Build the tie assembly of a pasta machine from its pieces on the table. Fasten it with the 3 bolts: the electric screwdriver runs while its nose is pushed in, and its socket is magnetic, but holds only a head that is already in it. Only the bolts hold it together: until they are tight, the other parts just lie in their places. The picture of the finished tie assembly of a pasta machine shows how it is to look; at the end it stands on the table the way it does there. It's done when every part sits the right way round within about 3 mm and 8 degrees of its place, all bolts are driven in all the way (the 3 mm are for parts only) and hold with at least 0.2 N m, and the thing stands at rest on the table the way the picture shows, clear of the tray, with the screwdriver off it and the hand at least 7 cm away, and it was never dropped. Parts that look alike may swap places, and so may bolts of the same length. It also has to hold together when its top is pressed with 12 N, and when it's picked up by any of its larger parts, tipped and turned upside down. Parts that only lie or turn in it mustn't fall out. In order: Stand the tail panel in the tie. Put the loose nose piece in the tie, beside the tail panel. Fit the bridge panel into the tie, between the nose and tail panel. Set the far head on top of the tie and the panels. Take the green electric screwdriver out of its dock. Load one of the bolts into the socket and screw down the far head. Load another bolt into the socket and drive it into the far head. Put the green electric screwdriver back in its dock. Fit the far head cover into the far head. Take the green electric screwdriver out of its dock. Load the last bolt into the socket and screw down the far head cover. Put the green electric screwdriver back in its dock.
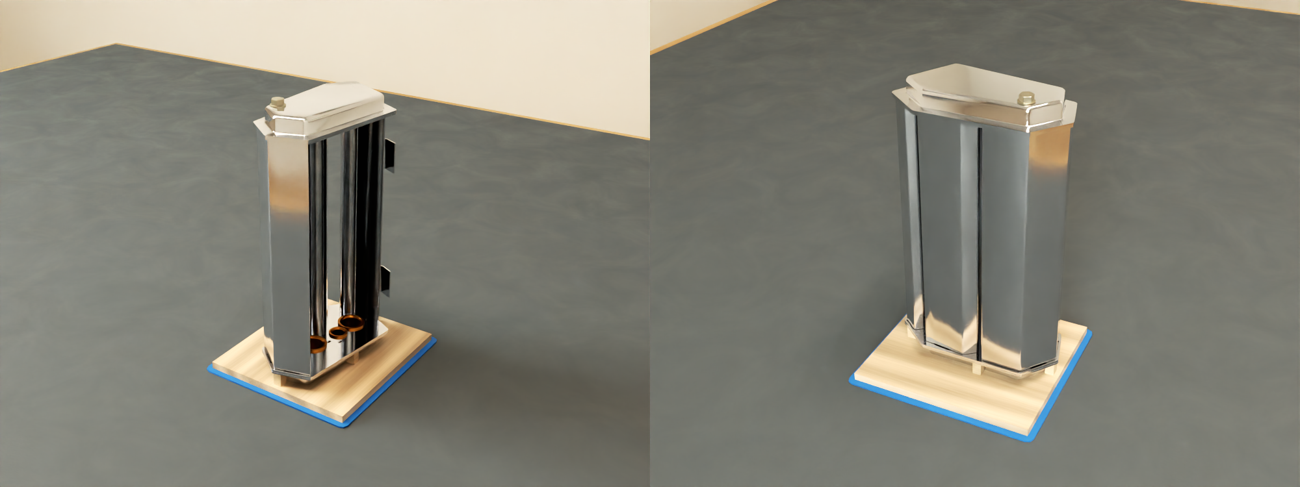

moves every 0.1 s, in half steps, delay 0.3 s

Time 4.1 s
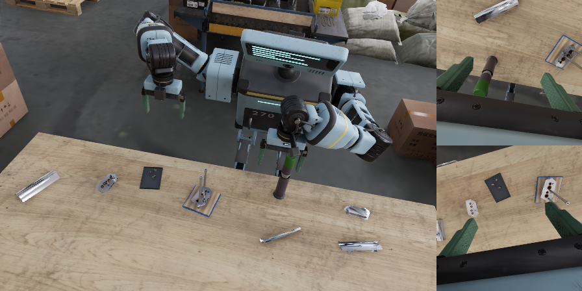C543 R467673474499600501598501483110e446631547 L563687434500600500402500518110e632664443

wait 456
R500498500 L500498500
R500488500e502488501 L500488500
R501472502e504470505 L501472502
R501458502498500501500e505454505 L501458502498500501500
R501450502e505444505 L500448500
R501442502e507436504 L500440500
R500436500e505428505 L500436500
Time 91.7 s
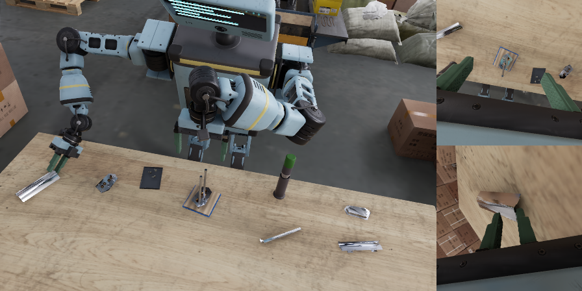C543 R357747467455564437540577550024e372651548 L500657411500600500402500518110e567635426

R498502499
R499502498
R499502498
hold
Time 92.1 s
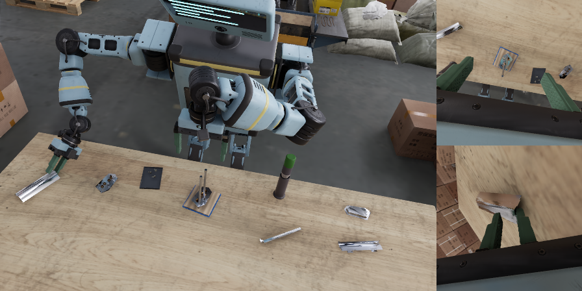C543 R356748466455564437540577550024e372651546 L500657411500600500402500518110e567635426

hold
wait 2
R500500500500500500503
R500498500500500500503
R502496499497500503492
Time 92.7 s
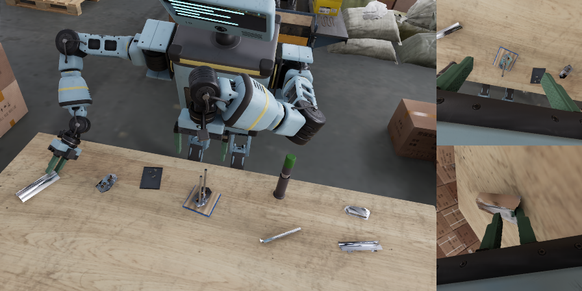C543 R356748466455564437540577550024e372651546 L500657411500600500402500518110e567635426

R500488500491500507500
R499480498488500508490
R497474497484500511500
R496472493483500513497
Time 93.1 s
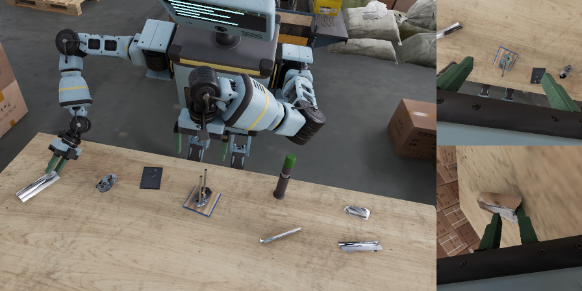C543 R356747466454562436539578548020e372651546 L500657411500600500402500518110e567635426

R493474490481500514500e499498488
R492476486480500512497
R489480482484500511500
R484488480488500510500
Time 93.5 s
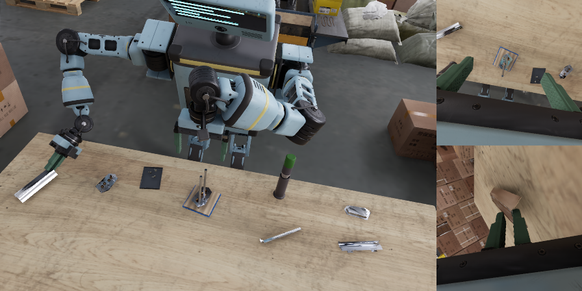C543 R356742465450552430533586540013e372651547 L500657411500600500402500518110e567635426

R483490478490500507500
R486496479491500507500
R490500486
R494502493
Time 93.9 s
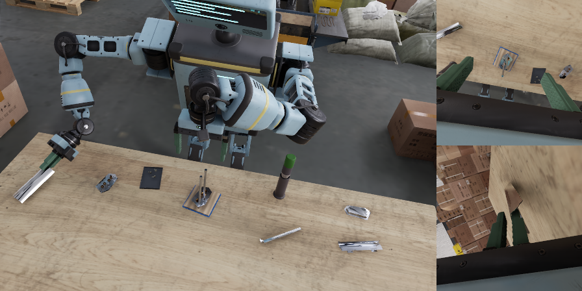C543 R353738460446537424525593528011e372652543 L500657411500600500402500518110e568635426

hold
hold
hold
hold
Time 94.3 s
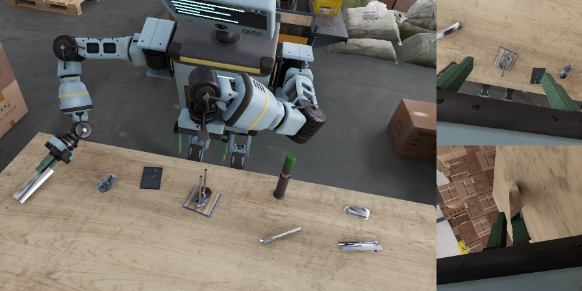C543 R351738458445534423523594526011e371653540 L500657411500600500402500518110e568635426

hold
R500500500500500500490
hold
hold
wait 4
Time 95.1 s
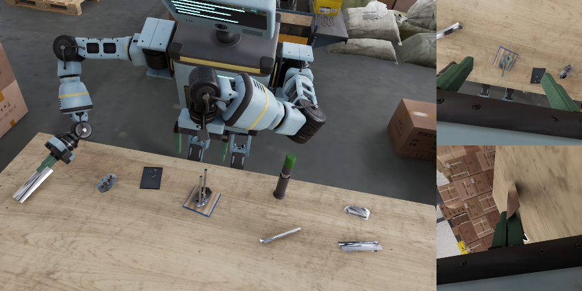C543 R351738458446534423523594526000e371653540 L500657411500600500402500518110e568635426

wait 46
R502492499 L498504499501502504500
R502482499 L495510497503504510500e513506496
R502476499 L495514497506504513500e522504496
R506472498499498502500 L493514498507506517500e526502497
R512470497500496506500 L491514496505508519500e529500498
R521472494502492508500 L490520494507508519500
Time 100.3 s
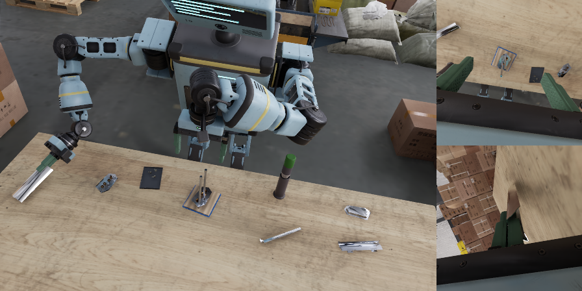C543 R351736458446534423523594526000e371653541 L499658410497600501402497520110e569635426

R535474490504486513500 L488522495508508521500
R550478486505480519500 L488522495509508524500e524532497
R560480483505476524500 L488522495509508524500
R562480483505474526500 L488522495511508524500
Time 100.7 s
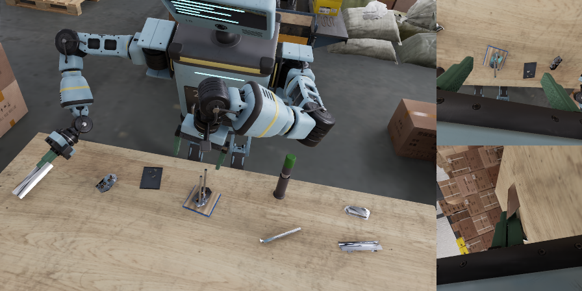C543 R354730457447533422519594527000e372650546 L497662410484599507404483524110e574637425

R564482482505472526500 L488524495510508522500
R563478480503472526500 L488520493510508522500
R564478482503474526500 L488520495511510524500
R564478484501474527500 L489520497511510524500
